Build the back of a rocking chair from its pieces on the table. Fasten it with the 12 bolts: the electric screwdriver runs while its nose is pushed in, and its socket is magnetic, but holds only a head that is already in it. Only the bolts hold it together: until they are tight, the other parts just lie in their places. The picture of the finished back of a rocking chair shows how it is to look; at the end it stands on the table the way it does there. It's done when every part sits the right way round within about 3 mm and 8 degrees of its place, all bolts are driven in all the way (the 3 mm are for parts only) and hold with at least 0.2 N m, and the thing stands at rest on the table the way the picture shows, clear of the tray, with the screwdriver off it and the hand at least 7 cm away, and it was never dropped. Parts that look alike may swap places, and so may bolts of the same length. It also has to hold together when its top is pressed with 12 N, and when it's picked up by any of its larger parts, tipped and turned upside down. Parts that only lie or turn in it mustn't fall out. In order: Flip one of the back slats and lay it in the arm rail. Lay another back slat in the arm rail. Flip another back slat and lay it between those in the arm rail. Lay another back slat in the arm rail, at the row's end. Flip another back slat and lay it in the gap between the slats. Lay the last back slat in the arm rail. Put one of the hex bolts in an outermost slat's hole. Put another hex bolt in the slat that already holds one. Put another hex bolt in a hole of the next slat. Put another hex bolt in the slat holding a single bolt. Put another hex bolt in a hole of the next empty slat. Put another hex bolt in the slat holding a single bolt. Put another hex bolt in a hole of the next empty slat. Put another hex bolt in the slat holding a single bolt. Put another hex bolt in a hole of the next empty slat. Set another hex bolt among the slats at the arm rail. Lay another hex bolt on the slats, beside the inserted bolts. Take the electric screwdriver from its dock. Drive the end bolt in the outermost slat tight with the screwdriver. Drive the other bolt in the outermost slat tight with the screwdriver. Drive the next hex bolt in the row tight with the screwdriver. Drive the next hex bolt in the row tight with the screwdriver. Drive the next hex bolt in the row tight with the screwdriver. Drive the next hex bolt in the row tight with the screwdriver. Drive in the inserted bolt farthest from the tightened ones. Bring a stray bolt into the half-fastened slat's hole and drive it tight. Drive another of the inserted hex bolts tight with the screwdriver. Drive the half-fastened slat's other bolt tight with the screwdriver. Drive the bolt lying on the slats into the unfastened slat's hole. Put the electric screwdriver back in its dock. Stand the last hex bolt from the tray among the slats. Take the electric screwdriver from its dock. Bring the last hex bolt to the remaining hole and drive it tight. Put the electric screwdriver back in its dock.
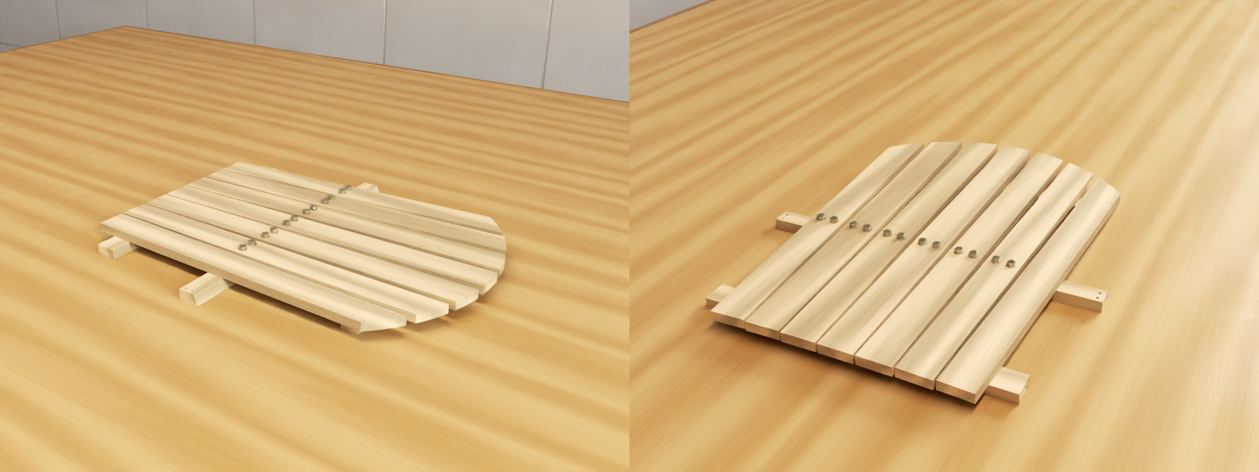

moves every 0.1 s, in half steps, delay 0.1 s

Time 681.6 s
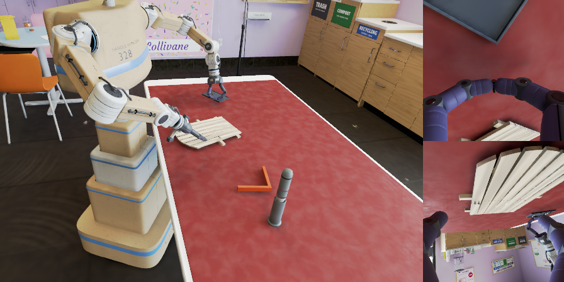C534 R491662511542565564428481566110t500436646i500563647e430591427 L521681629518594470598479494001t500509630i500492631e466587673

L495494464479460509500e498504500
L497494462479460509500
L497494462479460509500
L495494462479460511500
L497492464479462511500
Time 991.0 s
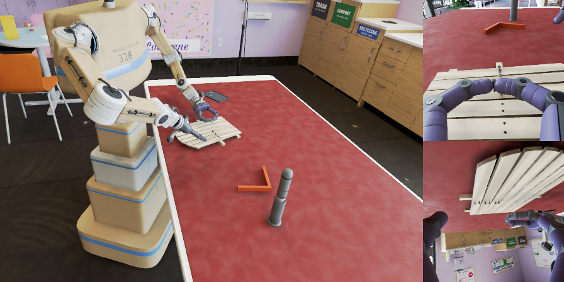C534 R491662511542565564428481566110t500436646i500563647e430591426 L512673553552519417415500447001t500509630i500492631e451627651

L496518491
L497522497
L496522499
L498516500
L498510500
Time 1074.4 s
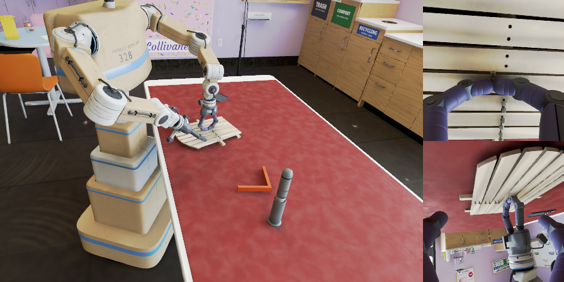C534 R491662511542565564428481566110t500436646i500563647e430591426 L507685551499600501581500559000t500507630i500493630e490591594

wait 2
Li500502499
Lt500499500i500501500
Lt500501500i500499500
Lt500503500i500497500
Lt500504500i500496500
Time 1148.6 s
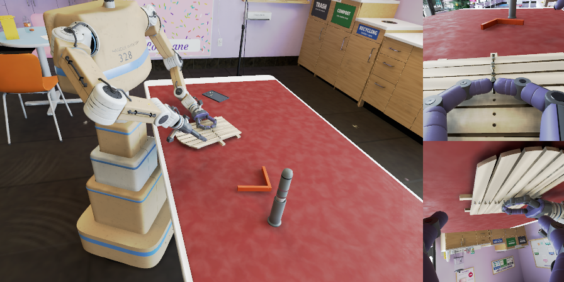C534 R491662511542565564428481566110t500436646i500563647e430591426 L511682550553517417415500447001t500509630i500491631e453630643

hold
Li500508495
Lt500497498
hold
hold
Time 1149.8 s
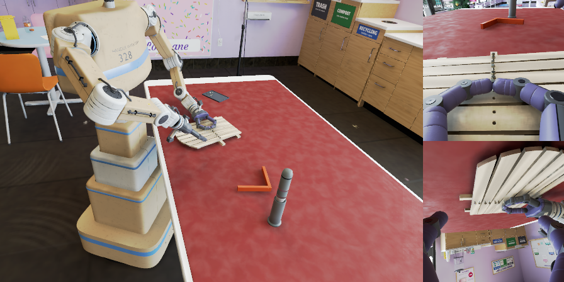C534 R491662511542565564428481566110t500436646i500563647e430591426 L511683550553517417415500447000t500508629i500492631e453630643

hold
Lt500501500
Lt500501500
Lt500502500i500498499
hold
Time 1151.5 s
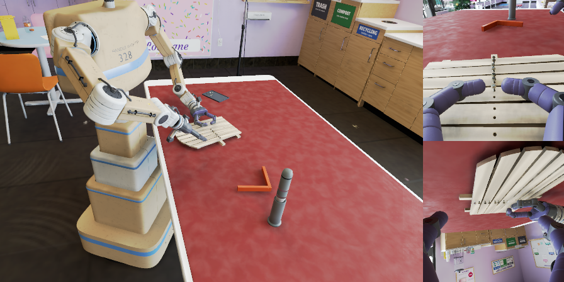C534 R491662511542565564428481566110t500436646i500563647e430591426 L509679553553517417415500447016t500517630i500484631e452628648

hold
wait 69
L498496500502500499500
L498492501508504492500
L497488503517510482500
L497482505526516470500
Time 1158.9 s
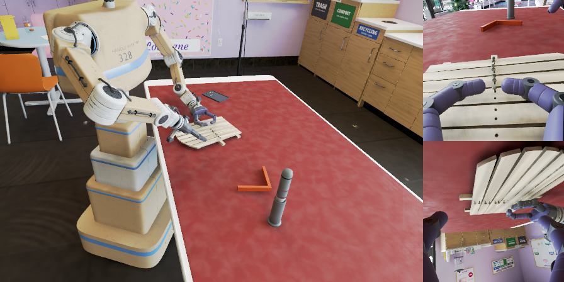C534 R491662511542565564428481566110t500436646i500563647e430591426 L509679553552518416415503448016t500517630i500484631e453628649

L498476508536522457500t500499500i500501500e539462526
L501474513546528448500
L502474515550532442500
L504472517550534441500i500501500
L507472520550538441500
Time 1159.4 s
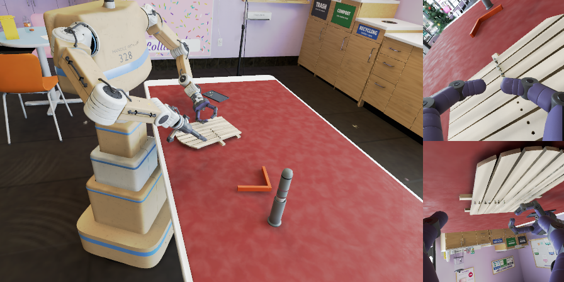C534 R491662511542565564428481566110t500436646i500563647e430591426 L509673556542530414420557481015t500516630i500484630e462617656

L508476527548540442500t500497499i500504498
L507480531548540442500t500496498i500505497
L506480533545542443500t500496498i500506497e529442518
L510478535545544443500t500498499i500504499
L509482539545546445500t500502502i500498503
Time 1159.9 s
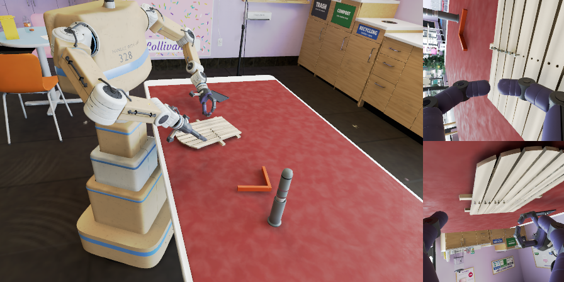C534 R491662511542565564428481566110t500436646i500563647e430591426 L512668564532547418465586536006t500512628i500490628e469603662

L507486545545550445500t500502502i500497503
L510488550543552445500
L511488552542554447500t500499501i500499501
L509492554542554449500t500499500
L510494556541556451500i500501500
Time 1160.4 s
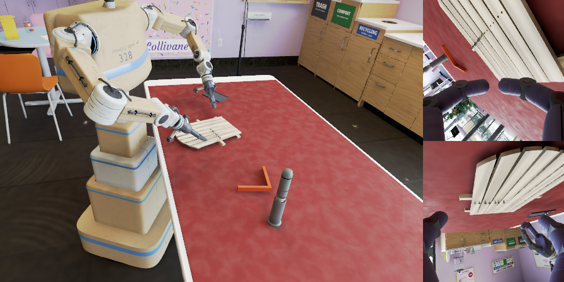C534 R491662511542565564428481566110t500436646i500563647e430591426 L514666577524564427531566568009t500513630i500488631e472590667

L510496558541558453500i500501500
L509498562540560455500
L506502566540562456500
L506504567539564458500e506470500
L505508571538566462500
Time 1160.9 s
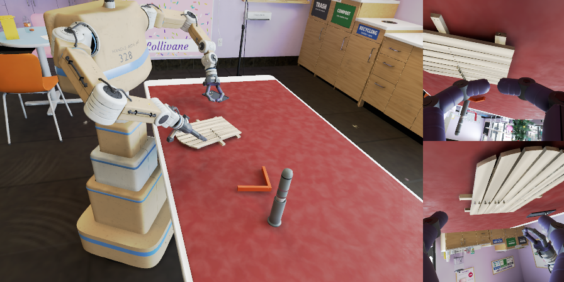C534 R491662511542565564428481566110t500436646i500563647e430591426 L517666594519579442584518551008t500513630i500488631e471581670

L506508576538568464500
L503510577539570467500
L501508577536572470500
L501512579535572474500
L498516580535574476500
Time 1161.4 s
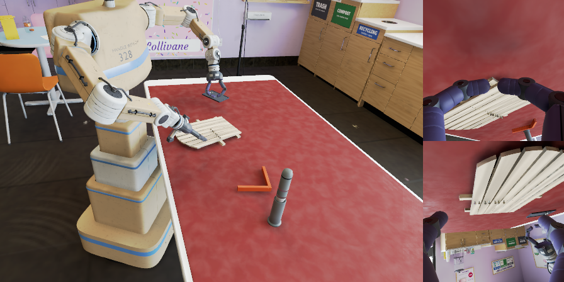C534 R491663511542565564428481566110t500436646i500563647e430591427 L518669613514590459598483495008t500513630i500488631e471575671

L496516581534576480500
L491516582533578484500
L489518584532580487500
L485520583532582489500
L484518580529582493500
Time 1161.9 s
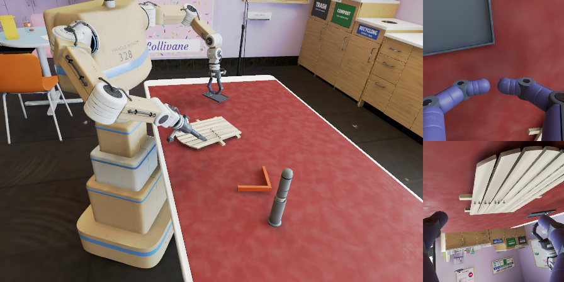C534 R491662511542565564428481566110t500436646i500563647e430591427 L516675638507598481562481424008t500513630i500488631e471573671

L482518580527578499500e505506495
L482516570522568502500
L482514555518558502500
L484506537512542503500
L486504523508526502500
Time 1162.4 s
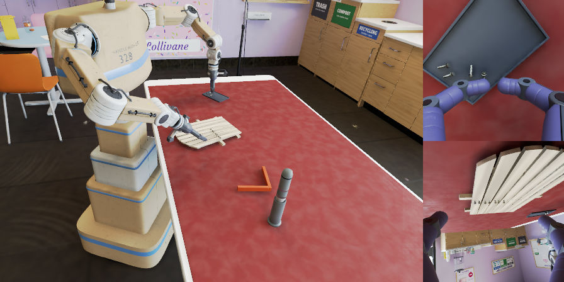C534 R491662511542565564428481566110t500436646i500563647e430592426 L512681657501600498504498400008t500513630i500488631e472574671

hold
L496498501502502500500
L499496498
hold
hold
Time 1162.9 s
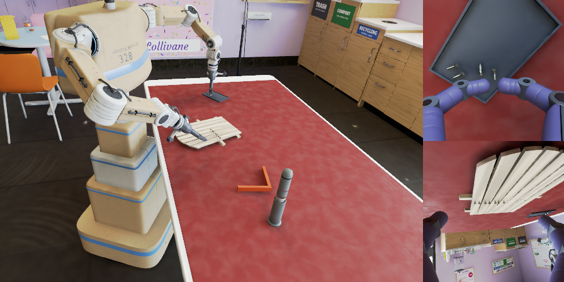C534 R491662511542565564428481566110t500436646i500563647e430592426 L510681659500600500496500400008t500513630i500488631e472574671

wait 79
L494502499500498500500
L488514499496494499500
L484522498492492498500
L486522498492494498500
L492518500496496499500
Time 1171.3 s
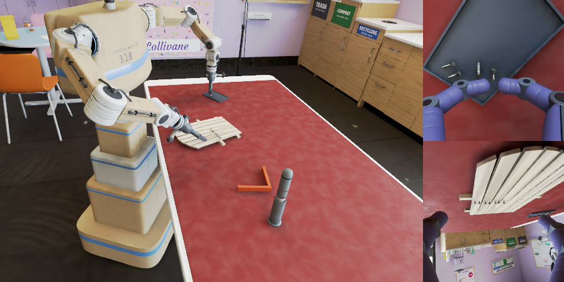C534 R491662511542565564428481566110t500436646i500563647e430592426 L509684659500600498500498400008t500513630i500488631e471576672

L496514499
L497510497
hold
hold
hold
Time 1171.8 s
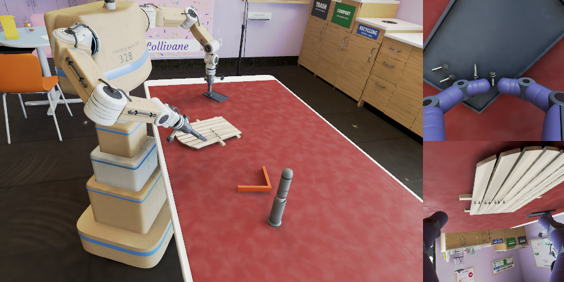C534 R491662511542565564428481566110t500436646i500563647e430592426 L508688659500600496502496400007t500512630i500488631e471578671

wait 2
Lt500500501
Lt500497501i500504500
Lt500496501i500505500
Lt500496500i500505500
Lt500496500i500505500
Lt500500499i500502499
Lt500498498i500505497
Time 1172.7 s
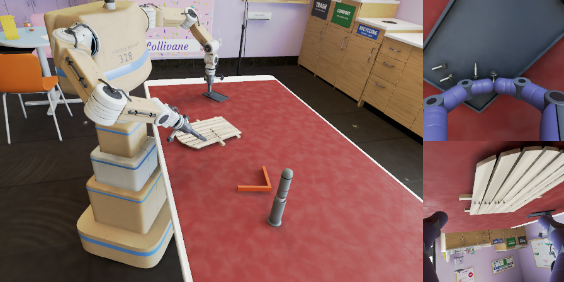C534 R491662511542565564428481566110t500436646i500563647e430592426 L508688659500600496502496400000t500508630i500493631e471578671

L498496500t500497497i500506496
Lt500496498
hold
hold
hold
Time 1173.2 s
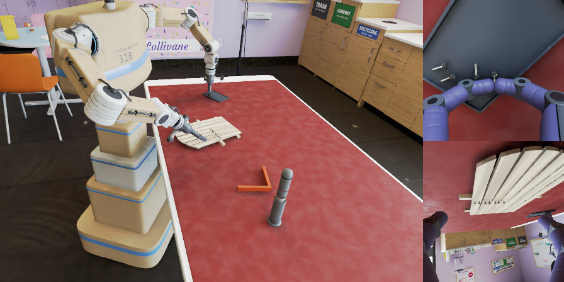C534 R491662511542565564428481566110t500436646i500563647e430592426 L508688659500600496502496400000t500508630i500494631e471578671

hold
L498494500i500507496
L498484500t500495497
L496476499
L497482497
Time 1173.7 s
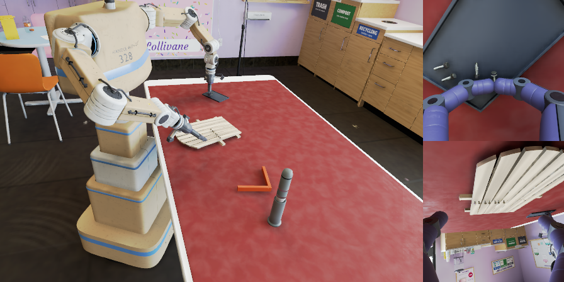C534 R491662511542565564428481566110t500436646i500563647e430592426 L508687659500600496502496400000t500508630i500494631e471577672

hold
hold
hold
hold
hold
hold
hold
L498496500
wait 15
L500496498
L512494493504500501500
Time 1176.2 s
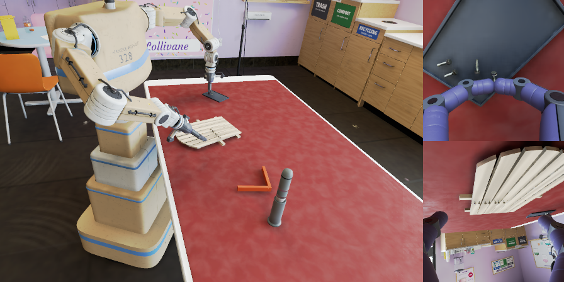C534 R491662511542565564428481566110t500436646i500563647e430592426 L508686659500600496502496400000t500508630i500494631e470576672

L524494487508500500500
L521504489508500500500
L507514496
L498512500
hold
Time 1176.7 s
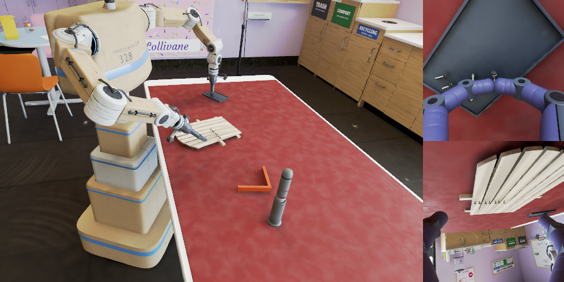C534 R491663511542565564428481566110t500436646i500563647e430592426 L512687657500600500502500400000t500508630i500494631e475578668

hold
hold
L498496500
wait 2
Lt500497499i500504498
Lt500499500i500501500
Lt500502500i500498500
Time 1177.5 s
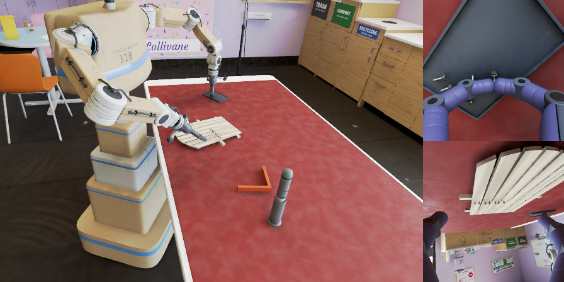C534 R491662511542565564428481566110t500436646i500563647e430592426 L512688658500600500502500400000t500508630i500494631e475578668

Lt500506500i500493500
hold
hold
hold
hold
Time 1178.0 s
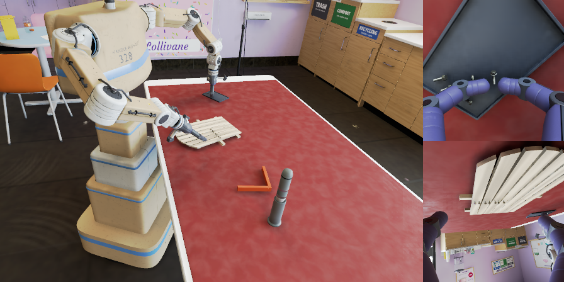C534 R491662511542565564428481566110t500436646i500563647e430592426 L512688658500600500502500400009t500513630i500488631e475578668

hold
hold
L498484500
L498456500
L498448500
L498466500
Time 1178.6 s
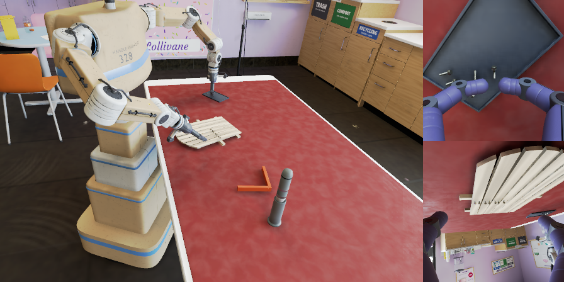C534 R491662511542565564428481566110t500436646i500563647e430592426 L512683658500600500502500400010t500513630i500487631e474576669

hold
hold
hold
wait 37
L499496498t500499500i500501500
L507498498i500502500
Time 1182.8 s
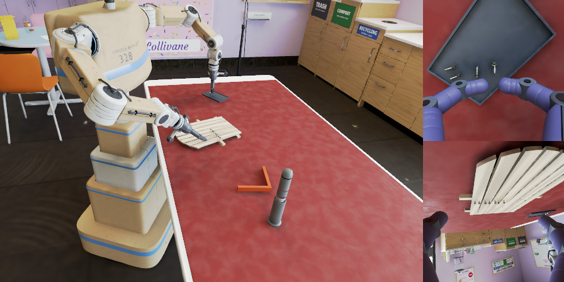C534 R491662511542565564428481566110t500436646i500563647e430592426 L512681658500600500502500400010t500513630i500487631e473574670

L515500498
L515498498500498498500
hold
hold
hold
hold
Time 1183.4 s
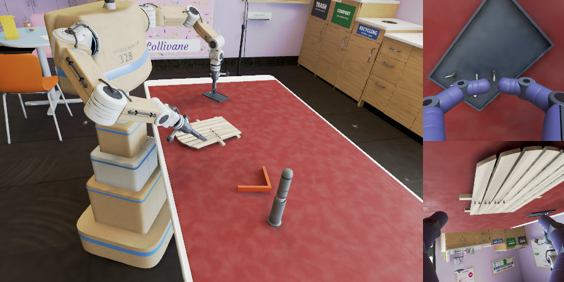C534 R491662511542565564428481566110t500436646i500563647e430592426 L515681658501600500503500400007t500513630i500489631e475575668

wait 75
L497500497
L496512499
L498524500
L496526501
L496520501500500500500
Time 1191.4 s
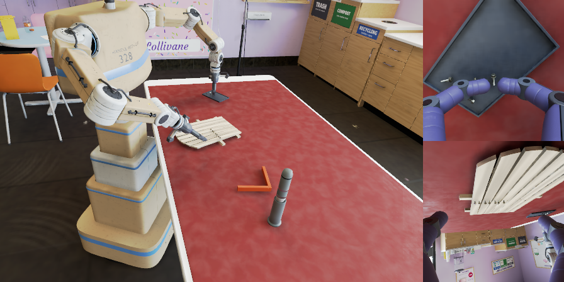C534 R491662511542565564428481566110t500436646i500563647e430592426 L515684657500600500503500400007t500513630i500489631e475576667

L496514499
L496510499
L496504499
hold
hold
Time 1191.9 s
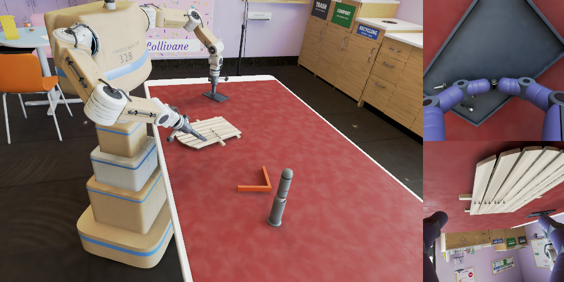C534 R491662511542565564428481566110t500436646i500563647e430592426 L514689658500600500503500400007t500513630i500489631e476579666

hold
hold
hold
hold
hold
hold
hold
hold
hold
hold
hold
hold
hold
L499496498
hold
hold
hold
hold
hold
hold
hold
hold
hold
hold
hold
hold
hold
hold
hold
L499494498
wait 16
Lt500499500i500502500
Lt500495500i500505500
Li500505500
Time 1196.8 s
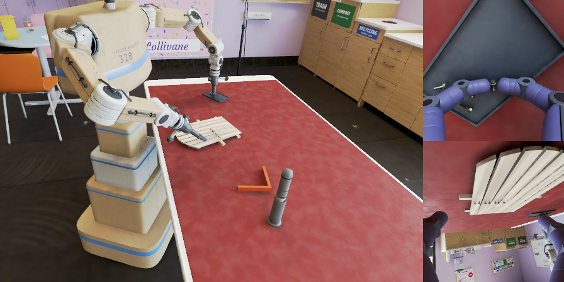C534 R491662511542565564428481566110t500436646i500563647e430592426 L515688657500600500503500400006t500512630i500489631e476579666

Lt500495500i500506500
Lt500500499i500503498
Lt500499498i500504497
hold
Li500503498
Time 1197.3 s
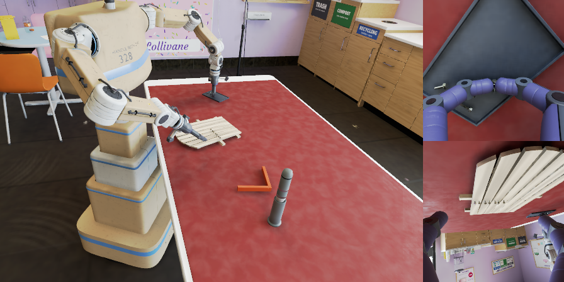C534 R491662511542565564428481566110t500436646i500563647e430592426 L515688657500600500503500400001t500510630i500492631e476579666

hold
hold
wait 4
L498492500t500497498i500504497
L496476499t500496498i500506497
L496464501i500506496
